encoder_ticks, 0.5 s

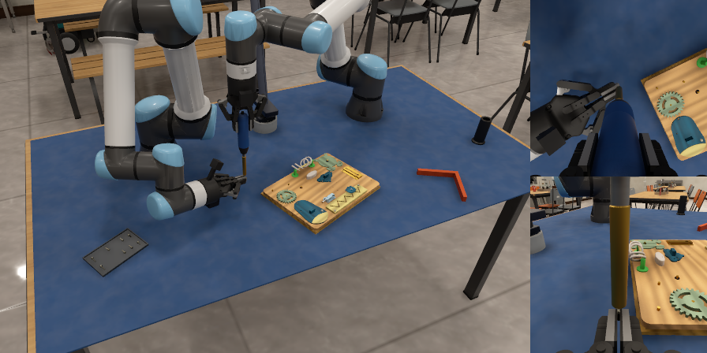R joints -26 18 131 77 47 12, 363 -240 80, -33 92 -23, 94 34 0, 2. L joints 54 28 65 93 90 46, 358 -219 277, -1 0 -100, 13 99 0, 32. Camera 1337 -579 925, -71 31 -63, 40 92 1
1749,2253,3543,2928,2587,2188,2,2662,2370,2782,3103,3070,2577,32

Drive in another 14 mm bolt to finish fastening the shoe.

1748,2254,3543,2926,2587,2187,0,2661,2368,2786,3106,3068,2863,0
